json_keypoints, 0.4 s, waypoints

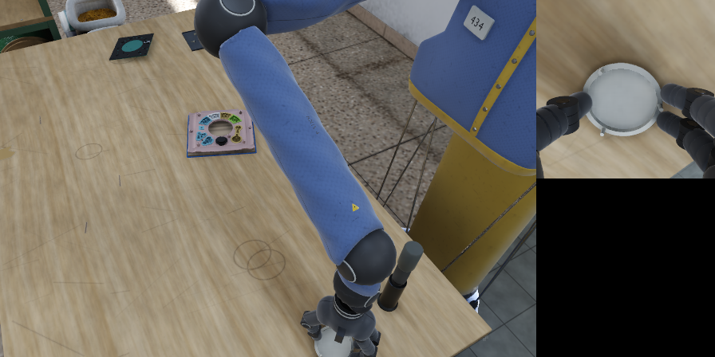R 595 215 794, -1 0 -100, -64 77 1, 65, tips 0 -45 177, 15 43 178, -15 43 178. Base. Camera 889 438 1696, -32 -58 -75, -88 47 1
{"arm": {"points": [596.0, 215.3, 914.0, 622.1, 182.5, 793.7, 567.4, 248.0, 794.2], "thumb": [0.0, -44.7, 177.0], "index": [15.2, 43.1, 177.9], "middle": [-15.2, 43.3, 177.9]}, "base": [0.0, 0.0, 0.000]}

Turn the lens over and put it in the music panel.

{"arm": {"points": [595.6, 214.9, 913.2, 619.5, 186.1, 792.9, 569.9, 244.1, 793.4], "thumb": [0.0, -39.7, 176.1], "index": [15.2, 38.2, 177.9], "middle": [-15.2, 38.4, 177.9]}, "base": [0.0, 0.1, 0.000]}
